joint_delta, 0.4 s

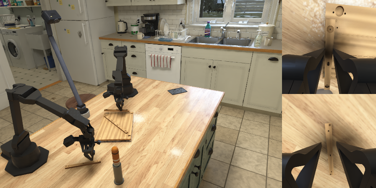R joints 25 10 113 1 58 163, 387 -314 46, -1 0 -100, 67 -74 -1, 32. L joints 60 12 107 1 61 -89, 248 137 57, -2 -1 -100, 52 -85 0, 14. Camera 1051 -849 784, -48 76 -44, 86 51 -5

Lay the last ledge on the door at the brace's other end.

R501518504498467497499 L507523478476499507496
